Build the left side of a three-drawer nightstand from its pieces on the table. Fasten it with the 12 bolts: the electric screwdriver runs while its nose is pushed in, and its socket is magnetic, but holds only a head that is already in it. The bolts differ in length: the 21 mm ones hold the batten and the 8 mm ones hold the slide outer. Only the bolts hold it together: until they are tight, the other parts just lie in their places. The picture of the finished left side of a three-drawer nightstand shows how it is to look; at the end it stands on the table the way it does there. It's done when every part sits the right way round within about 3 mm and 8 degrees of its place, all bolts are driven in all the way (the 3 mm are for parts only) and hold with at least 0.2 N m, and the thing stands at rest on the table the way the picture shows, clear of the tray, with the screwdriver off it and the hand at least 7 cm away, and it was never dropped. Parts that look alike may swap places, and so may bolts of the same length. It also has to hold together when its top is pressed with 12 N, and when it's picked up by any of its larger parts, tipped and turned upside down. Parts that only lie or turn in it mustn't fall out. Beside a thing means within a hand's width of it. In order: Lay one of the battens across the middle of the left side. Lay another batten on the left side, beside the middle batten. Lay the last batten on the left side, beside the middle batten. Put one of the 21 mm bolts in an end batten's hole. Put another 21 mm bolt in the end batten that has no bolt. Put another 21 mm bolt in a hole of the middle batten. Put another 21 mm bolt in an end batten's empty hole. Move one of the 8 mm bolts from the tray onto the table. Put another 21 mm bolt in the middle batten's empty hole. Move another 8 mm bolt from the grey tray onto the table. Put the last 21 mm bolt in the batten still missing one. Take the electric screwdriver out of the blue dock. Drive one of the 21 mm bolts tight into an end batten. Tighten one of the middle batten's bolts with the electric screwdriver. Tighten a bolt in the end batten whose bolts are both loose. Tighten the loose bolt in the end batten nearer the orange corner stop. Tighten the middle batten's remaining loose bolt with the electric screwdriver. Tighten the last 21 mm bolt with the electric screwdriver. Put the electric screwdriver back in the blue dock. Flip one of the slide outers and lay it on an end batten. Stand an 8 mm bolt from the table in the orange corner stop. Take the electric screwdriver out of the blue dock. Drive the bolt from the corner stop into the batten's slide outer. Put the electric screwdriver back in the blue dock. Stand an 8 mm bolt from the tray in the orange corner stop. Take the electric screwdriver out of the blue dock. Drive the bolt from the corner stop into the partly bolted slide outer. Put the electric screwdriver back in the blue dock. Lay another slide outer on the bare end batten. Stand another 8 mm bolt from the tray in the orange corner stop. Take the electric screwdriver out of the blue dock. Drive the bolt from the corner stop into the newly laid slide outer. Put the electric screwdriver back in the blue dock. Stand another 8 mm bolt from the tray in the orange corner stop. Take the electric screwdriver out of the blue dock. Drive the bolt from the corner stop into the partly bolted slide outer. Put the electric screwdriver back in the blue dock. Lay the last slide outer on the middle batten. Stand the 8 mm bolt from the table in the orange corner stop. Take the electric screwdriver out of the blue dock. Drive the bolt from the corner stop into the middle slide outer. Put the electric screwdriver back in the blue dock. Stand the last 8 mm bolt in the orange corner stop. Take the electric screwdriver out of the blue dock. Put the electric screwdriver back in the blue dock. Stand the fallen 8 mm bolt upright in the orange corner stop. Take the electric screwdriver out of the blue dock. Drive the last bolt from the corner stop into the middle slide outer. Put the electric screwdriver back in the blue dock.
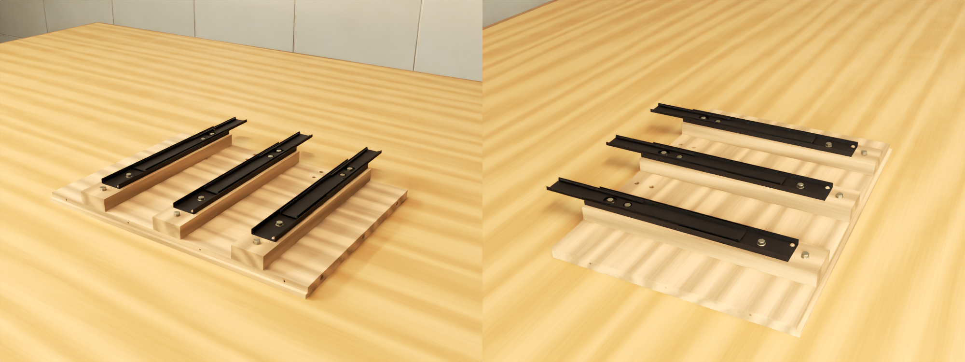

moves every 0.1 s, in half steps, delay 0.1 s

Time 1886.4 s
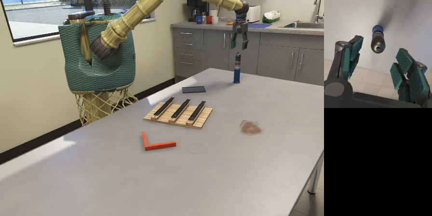C525 R620592664500600503426498567062e509499629

hold
hold
R500500500
hold
hold
